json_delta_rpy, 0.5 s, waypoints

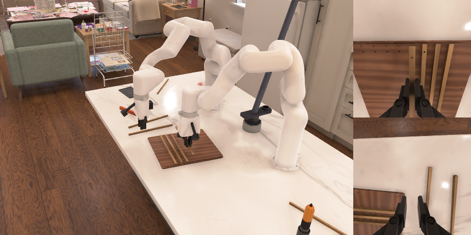R 580 -173 845, 0 0 -100, -4 -100 0, 22. L 439 59 833, -1 0 -100, 99 -16 -1, 9. Camera 1141 1252 1740, -41 -77 -49, -89 46 2

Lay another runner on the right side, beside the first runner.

{"right": {"rotation": {"roll": 0.0, "pitch": 0.0, "yaw": -0.1}}, "left": {"position": {"x": -0.1, "y": -0.7, "z": -12.2}, "rotation": {"roll": -0.2, "pitch": -0.2, "yaw": 0.0}, "grip": 0.00}}
